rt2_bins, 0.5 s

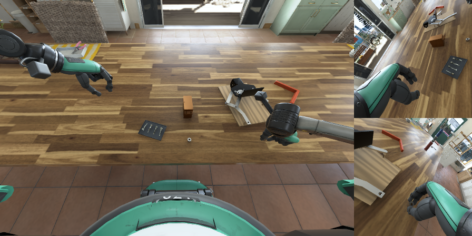R 326 -366 63, 0 1 -100, 18 -98 0, 10, tips 15 33 124, 23 59 125, 6 57 125, -10 42 59, -22 40 53. L 468 272 191, 0 0 -100, -71 71 0, 23, tips 15 -28 125, 23 -66 126, 7 -66 126, -10 -41 65, -22 -39 59. Base. Head -1 49. Camera 137 1 506, 54 -1 -84, -1 -100 0

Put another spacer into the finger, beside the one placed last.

0 128 128 128 128 128 128 255 128 128 128 128 128 128 128 128 128 128 128 128 128 128 128 128 128 128 128 128 128 192 128 128 128 128 128 128 128 128 128 128 128 128 128 128 128 128 136 128 128 128
